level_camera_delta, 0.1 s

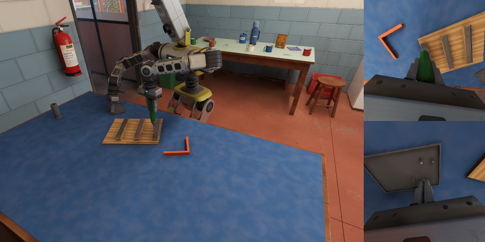R -486 717 1232, -20 97 -12, 49 0 -87, 3. L -156 528 922, 0 100 -1, -81 0 58, 28. Base. Camera 734, 0 55 84, 100 1 0

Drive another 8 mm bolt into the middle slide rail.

R501500500505500491503 L500500500500500500472
